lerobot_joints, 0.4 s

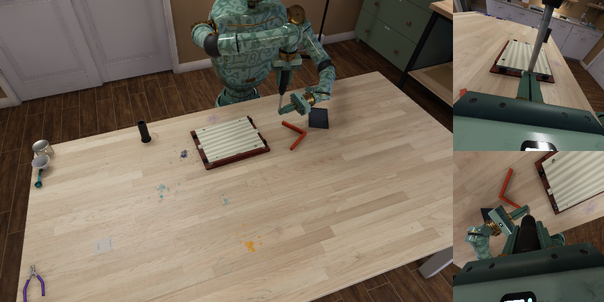R joints 122 10 -87 77 -116 123 41, 530 -10 273, 0 1 -100, -24 -97 -1, 33. L joints 53 29 -46 93 128 -64 133, 530 2 108, 0 -97 -24, -100 0 0, 2. Torso joints 212. Base. Camera 1466 -570 1030, -64 20 -74, 32 95 -1
{"right_j1.pos": 121.9, "right_j2.pos": 9.9, "right_j3.pos": -87.0, "right_j4.pos": 77.2, "right_j5.pos": -116.2, "right_j6.pos": 123.0, "right_j7.pos": 40.5, "right_grip.pos": 30, "left_j1.pos": 52.9, "left_j2.pos": 29.3, "left_j3.pos": -45.7, "left_j4.pos": 92.7, "left_j5.pos": 127.6, "left_j6.pos": -64.2, "left_j7.pos": 132.9, "left_grip.pos": 2, "t1.pos": 212.0, "forward.pos": 0.0, "left.pos": 0.0, "turn_left.pos": 0.0}

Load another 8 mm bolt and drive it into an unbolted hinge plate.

{"right_j1.pos": 122.4, "right_j2.pos": 9.6, "right_j3.pos": -87.7, "right_j4.pos": 77.4, "right_j5.pos": -115.7, "right_j6.pos": 122.8, "right_j7.pos": 36.8, "right_grip.pos": 0, "left_j1.pos": 52.9, "left_j2.pos": 29.3, "left_j3.pos": -45.6, "left_j4.pos": 92.7, "left_j5.pos": 127.7, "left_j6.pos": -64.2, "left_j7.pos": 132.8, "left_grip.pos": 0, "t1.pos": 212.1, "forward.pos": -0.1, "left.pos": 0.0, "turn_left.pos": 0.0}
